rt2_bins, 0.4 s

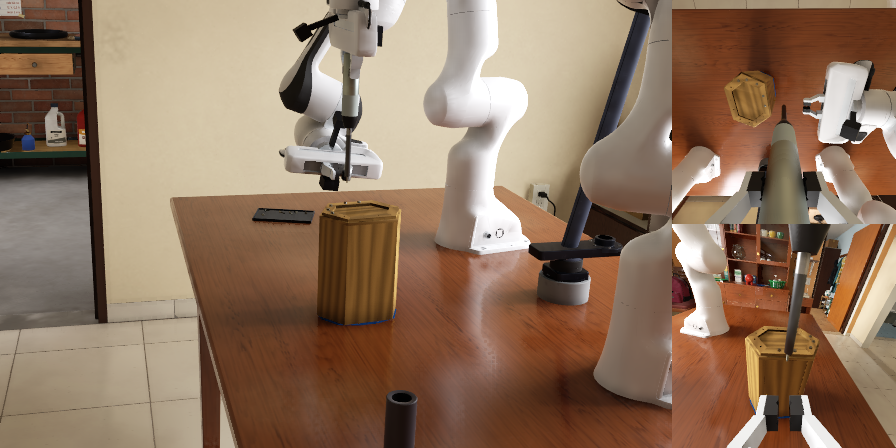R 426 -154 225, 0 99 -13, 99 1 11, 9. L 430 -93 437, 1 0 -100, 0 -100 0, 31. Camera 860 1435 626, -25 -92 -29, -97 25 3

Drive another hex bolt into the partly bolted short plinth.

0 128 86 120 94 50 152 225 143 178 122 128 128 128 186
